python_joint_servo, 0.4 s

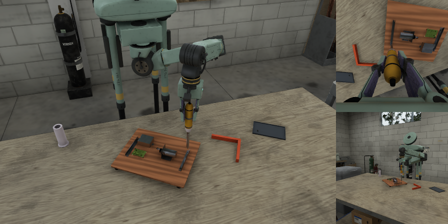R joints -65 106 71 103 69 104 -14, 676 79 213, 0 -1 -100, -49 -87 1, 29. Torso joints 591. Base. Camera 1392 -207 779, -78 22 -58, 28 96 -1
arm.servo_j([-1.129, 1.854, 1.244, 1.798, 1.204, 1.809, -0.248])
arm.gripper.move(0.029)
torso.move(0.591)
base.move(0.000, 0.000, 0.000)

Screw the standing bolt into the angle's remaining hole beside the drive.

arm.servo_j([-1.133, 1.848, 1.250, 1.807, 1.211, 1.803, -0.248])
arm.gripper.move(0.000)
